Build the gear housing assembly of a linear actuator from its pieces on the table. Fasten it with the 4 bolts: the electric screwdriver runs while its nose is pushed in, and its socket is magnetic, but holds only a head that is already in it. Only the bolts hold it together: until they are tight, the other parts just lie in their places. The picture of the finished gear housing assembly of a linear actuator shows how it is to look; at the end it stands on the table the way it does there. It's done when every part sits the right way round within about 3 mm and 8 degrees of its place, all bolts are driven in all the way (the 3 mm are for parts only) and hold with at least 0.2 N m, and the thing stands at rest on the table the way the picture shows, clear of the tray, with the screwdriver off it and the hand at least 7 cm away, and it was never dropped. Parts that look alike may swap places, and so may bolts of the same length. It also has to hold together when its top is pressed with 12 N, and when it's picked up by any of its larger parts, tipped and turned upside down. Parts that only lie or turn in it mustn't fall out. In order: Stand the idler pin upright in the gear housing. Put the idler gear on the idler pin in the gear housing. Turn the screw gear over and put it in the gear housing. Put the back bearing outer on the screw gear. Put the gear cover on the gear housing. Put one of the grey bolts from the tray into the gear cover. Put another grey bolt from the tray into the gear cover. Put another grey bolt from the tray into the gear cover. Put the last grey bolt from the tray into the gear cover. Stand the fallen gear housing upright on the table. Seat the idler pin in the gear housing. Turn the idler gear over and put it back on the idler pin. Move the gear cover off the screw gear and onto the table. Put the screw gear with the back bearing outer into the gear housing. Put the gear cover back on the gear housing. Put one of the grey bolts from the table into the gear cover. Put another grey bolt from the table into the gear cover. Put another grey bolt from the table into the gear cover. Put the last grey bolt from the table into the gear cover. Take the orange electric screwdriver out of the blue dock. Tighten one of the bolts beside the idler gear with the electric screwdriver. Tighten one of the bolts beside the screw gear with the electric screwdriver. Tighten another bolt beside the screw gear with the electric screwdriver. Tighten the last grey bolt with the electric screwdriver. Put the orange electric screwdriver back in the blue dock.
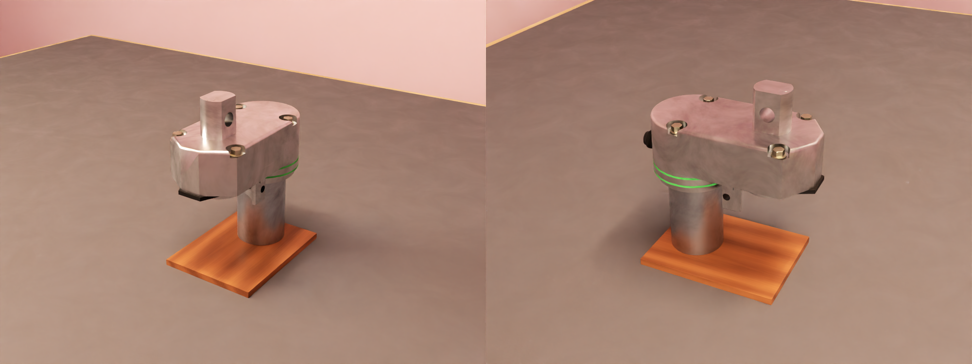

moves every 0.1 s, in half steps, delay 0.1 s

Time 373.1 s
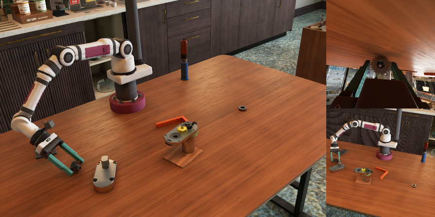C529 R415679468574561471538499593056

R502498499517500546500
R502496499520500551500
R501498502522500554500
R500498500523500556500
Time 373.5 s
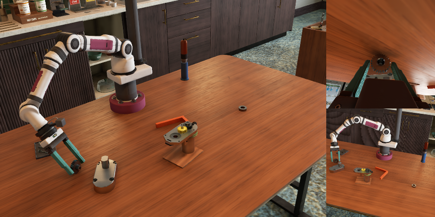C529 R416678468552583479538499592056

R502498499523498556500
R502498499523498556500
R503500501522500554500
R502500499521500556500
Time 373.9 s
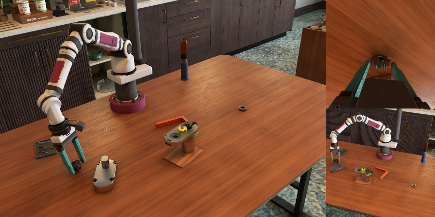C529 R416678468520598493538499593056

R502502499522500557500
R502502499522500557500
R502504499521502553500
R502504499519502549500
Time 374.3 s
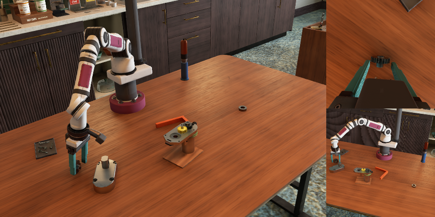C529 R417678468476597511538499592056

R501504502517500542500
R499504503513500532500
R498502501509500522500
R500502500505500516460
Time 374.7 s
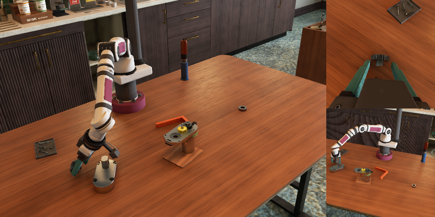C529 R417678468449583522539499592056

R503502501503500508460
R502500499502500503460
R500500500501500502460
R500502500500500500468
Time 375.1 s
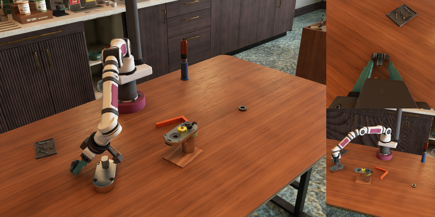C529 R418678468443579524539500592032

hold
hold
hold
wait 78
R500494500
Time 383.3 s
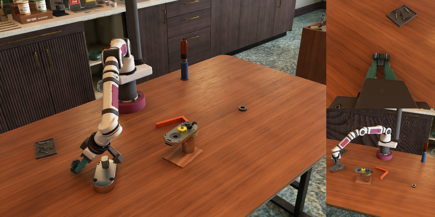C529 R418678468443579524539500592019

R500484500
R503472501501498497500
R510462501500496496500
R515462502500496493500
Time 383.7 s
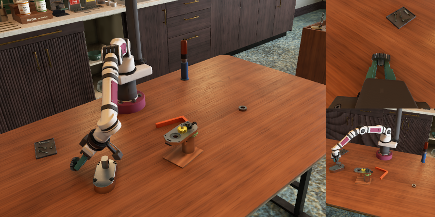C529 R418675468444579524538499592019

R521468503501496490500
R531470504499494484500
R543462504500490477500
R557454504500486469500
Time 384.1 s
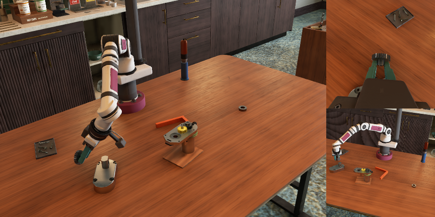C529 R424667468451585520533497594019

R571446508500482462500
R579446509501480457500
R582448510502478454500
R586454510504476453500
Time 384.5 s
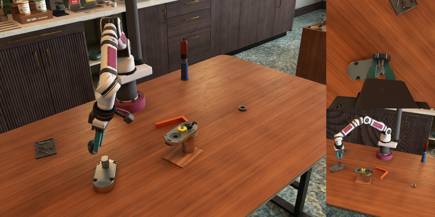C529 R438657470473595515519490598019

R590460512504476453500
R593464513504476453500
R591468514504476453500
R591468514505476452500
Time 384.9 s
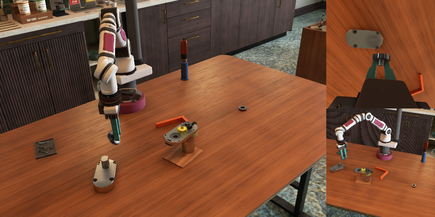C529 R457649472503599514497486599019

R591468516507476451500
R592470515507476451500
R593474517507478451500
R593480517507478451500
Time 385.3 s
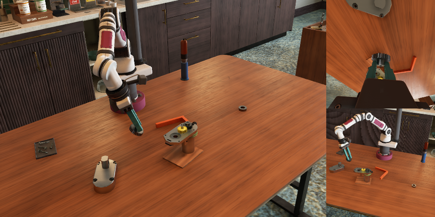C529 R473643475529594520478486597019

R591484514509478450500
R586492512508478453500
R577500513507480455500
R562504513508484464500
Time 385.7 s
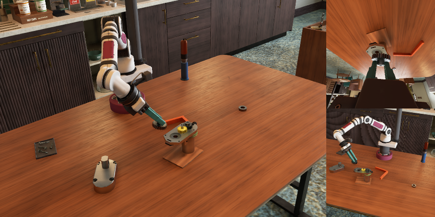C529 R493640478557576532457493590019

R549506510506490472500
R535512507504494481500
R522524505503496486500
R511528503
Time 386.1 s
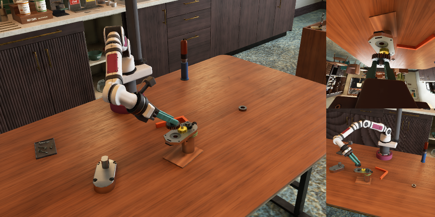C529 R503642479567563540450498587019

R503524501501498497500
R500514500
R500506500
hold
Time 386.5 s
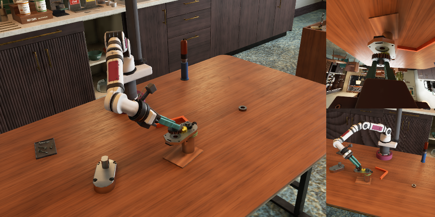C529 R504647480568561541449499586019

hold
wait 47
R499500498
R494502494
R492506495
